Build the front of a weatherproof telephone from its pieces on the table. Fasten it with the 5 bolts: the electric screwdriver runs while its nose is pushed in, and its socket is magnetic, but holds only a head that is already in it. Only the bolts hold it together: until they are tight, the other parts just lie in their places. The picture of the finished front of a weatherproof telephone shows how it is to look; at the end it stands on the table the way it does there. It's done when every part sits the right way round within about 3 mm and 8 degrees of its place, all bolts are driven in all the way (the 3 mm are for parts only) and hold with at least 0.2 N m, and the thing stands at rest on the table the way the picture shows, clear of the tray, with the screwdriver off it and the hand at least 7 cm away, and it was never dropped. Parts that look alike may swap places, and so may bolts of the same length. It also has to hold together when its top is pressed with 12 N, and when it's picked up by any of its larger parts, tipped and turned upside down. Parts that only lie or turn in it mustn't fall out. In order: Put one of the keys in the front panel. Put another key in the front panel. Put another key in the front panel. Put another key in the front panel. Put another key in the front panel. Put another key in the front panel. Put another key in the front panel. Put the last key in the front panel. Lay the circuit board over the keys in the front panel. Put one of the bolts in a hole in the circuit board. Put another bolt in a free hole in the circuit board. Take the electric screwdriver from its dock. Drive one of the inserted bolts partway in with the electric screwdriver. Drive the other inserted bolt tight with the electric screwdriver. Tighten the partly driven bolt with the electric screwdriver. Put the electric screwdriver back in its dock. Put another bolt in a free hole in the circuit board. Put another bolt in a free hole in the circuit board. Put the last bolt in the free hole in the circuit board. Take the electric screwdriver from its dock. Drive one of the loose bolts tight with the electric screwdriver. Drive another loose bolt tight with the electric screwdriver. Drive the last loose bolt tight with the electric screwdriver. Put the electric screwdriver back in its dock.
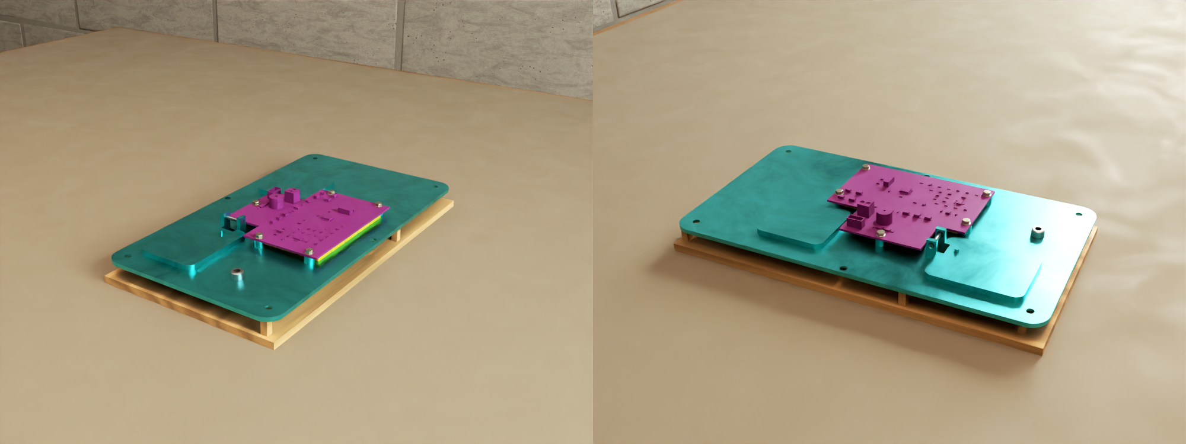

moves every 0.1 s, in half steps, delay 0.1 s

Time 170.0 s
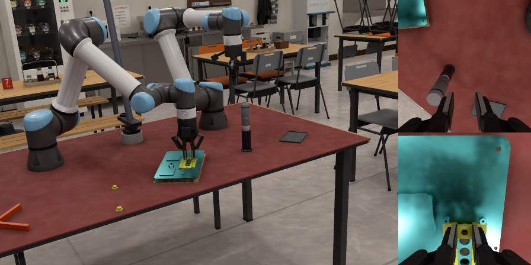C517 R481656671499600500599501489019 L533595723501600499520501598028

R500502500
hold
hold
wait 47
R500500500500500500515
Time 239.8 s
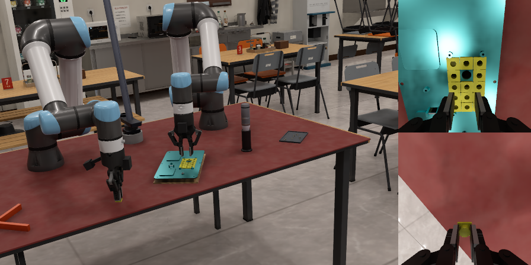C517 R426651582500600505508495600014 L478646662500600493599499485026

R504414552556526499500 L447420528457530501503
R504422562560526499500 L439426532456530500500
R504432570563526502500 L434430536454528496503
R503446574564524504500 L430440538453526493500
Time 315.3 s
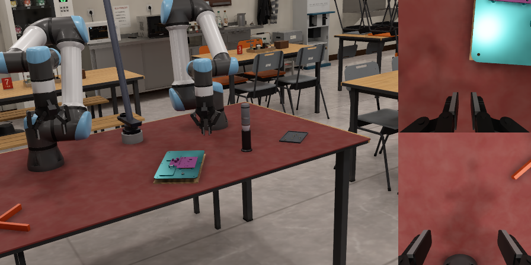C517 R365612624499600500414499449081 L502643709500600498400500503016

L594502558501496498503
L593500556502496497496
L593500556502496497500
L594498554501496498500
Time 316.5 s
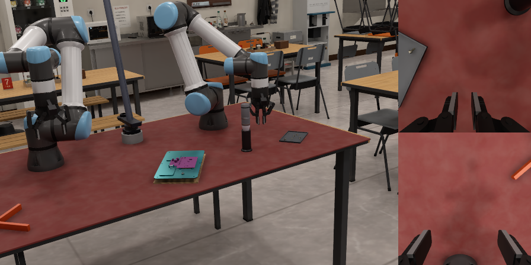C517 R365612624499600500414499449081 L565646742500600498400500494017

L609516510501496498500
L611520507500496497500
L605520505500496497500
L596518504500496497500
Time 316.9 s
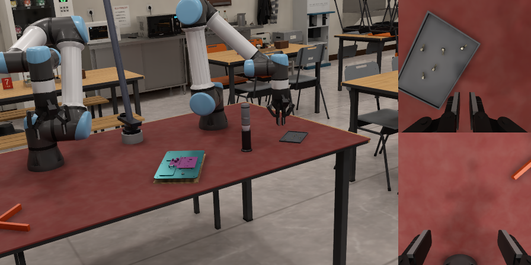C517 R365612624499600500414499449081 L588650745500600498400500491012

L583520501500496497500
L554528500
L529530501
L512524501
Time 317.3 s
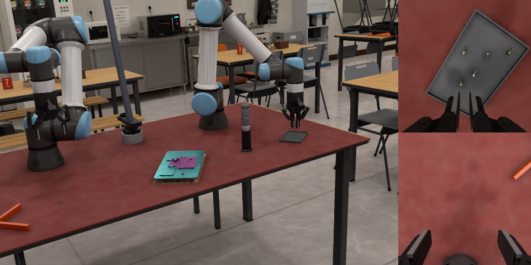C517 R365612624499600500414499449081 L603655745500600498401500489012

L503514500
hold
L500502500500500500500
hold
hold
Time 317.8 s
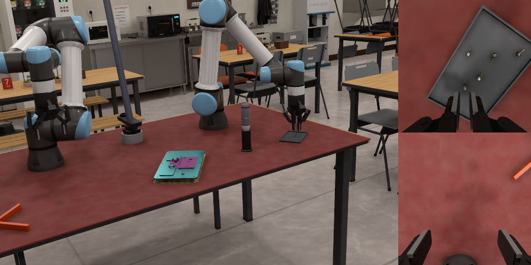C517 R365612624499600500414499449081 L603657745501600498401501489012

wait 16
L498504499500498500500
L498510499
L500512500500498500500
L500512500
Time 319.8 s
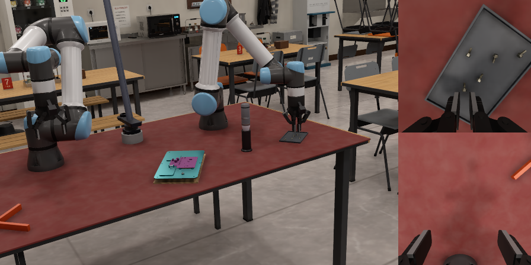C517 R365612624499600500414499449081 L603659745501600498401501488012

L500510500500498500500
L500510500
L500508500
L498508499
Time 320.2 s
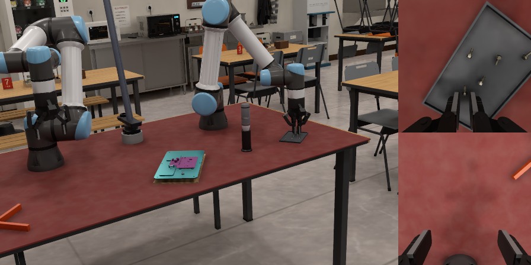C517 R365612624499600500414499449081 L603661745501600498401501487012

L500506500
L500506500
L500500500
hold
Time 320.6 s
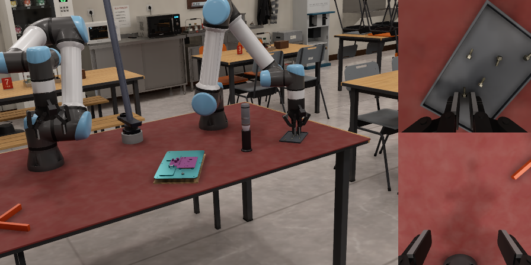C517 R365612624499600500414499449081 L603662745501600498401501487012

hold
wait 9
L500498503
hold
hold
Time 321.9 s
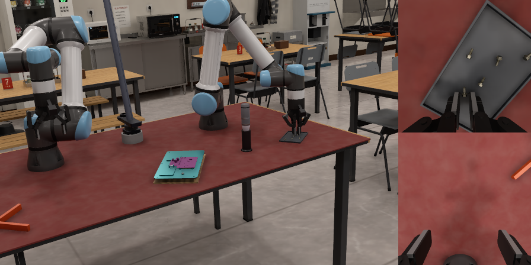C517 R365612624499600500414499449081 L603662745501600498401501487012

L498502499
L500504500
L500504500
L500500500
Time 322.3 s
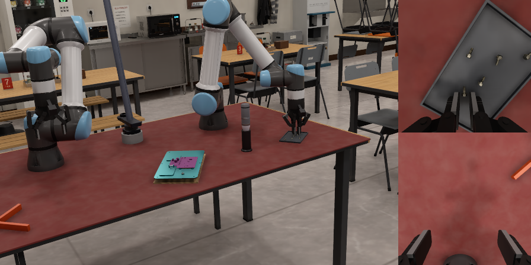C517 R365612624499600500414499449081 L603662745501600498401501487012

hold
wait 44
L500500500500500500488
hold
hold
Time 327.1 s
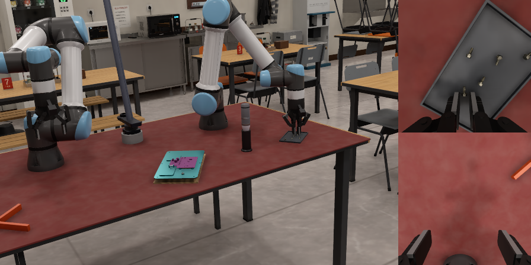C517 R365612624499600500414499449081 L603662745501600498401501487007

hold
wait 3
L500496500
L500492500
L500490500
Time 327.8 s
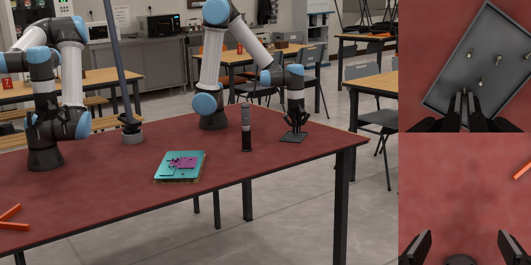C517 R365612624499600500414499449081 L603661745501600498401501487006

L500486500
L500468500
L497448500501502498500
L491428496500512493500
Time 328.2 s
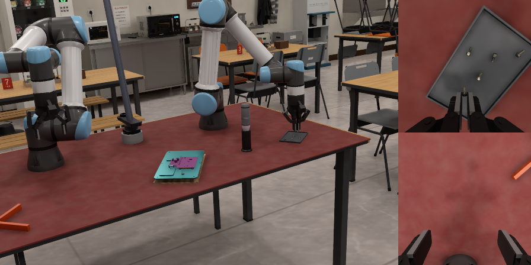C517 R365612624499600500414499449081 L603656745502600498401501487006

L485410489498520489500
L481400489498524486500
L481402489499526484500
L481398486500528483500
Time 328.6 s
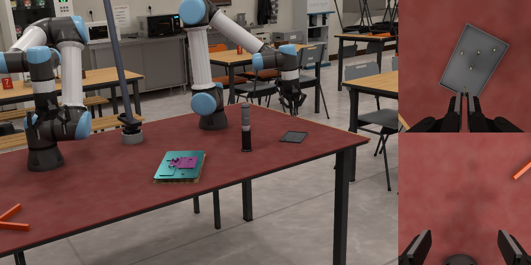C517 R365612624499600500414499449081 L600636743511599496401511502006

L482396484501528486500
L481396486499528484500
L479398485499526484500
L470400480500528483500
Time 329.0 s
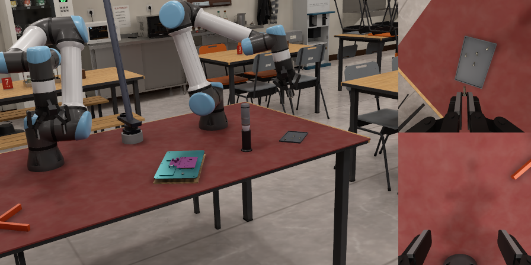C517 R365612624499600500414499449081 L595613740522597492405524523006

L461406476501530481500
L445424467503530480500
L432444460503530480500
L421466452504528481500
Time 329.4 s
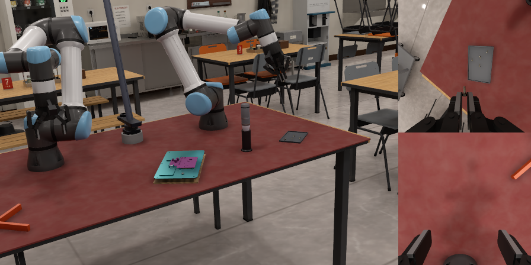C517 R365612624499600500414499449081 L585595734535593487418537543006

L416484446504526481500
L416496446507526480500
L413500446507526480500
L411502445507524480500
